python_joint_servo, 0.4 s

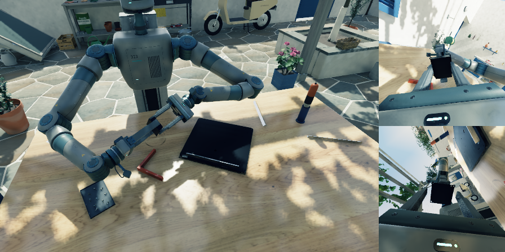R joints 67 31 -72 75 -14 82 34, 567 -24 199, -53 84 10, -53 -24 -81, 95. L joints 59 47 -72 135 14 -30 -88, 557 -11 201, 53 -84 -11, -66 -49 57, 55. Torso joints 579. Base. Camera 1226 -19 743, -75 17 -64, 24 97 -3
right.servo_j([1.161, 0.544, -1.262, 1.300, -0.252, 1.437, 0.588])
right.gripper.move(0.095)
left.servo_j([1.033, 0.825, -1.261, 2.358, 0.237, -0.525, -1.537])
left.gripper.move(0.055)
torso.move(0.579)
base.move(0.000, 0.000, 0.000)

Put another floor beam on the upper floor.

right.servo_j([1.196, 0.573, -1.271, 1.201, -0.283, 1.581, 0.583])
right.gripper.move(0.055)
left.servo_j([1.067, 0.840, -1.286, 2.346, 0.274, -0.493, -1.548])
left.gripper.move(0.045)
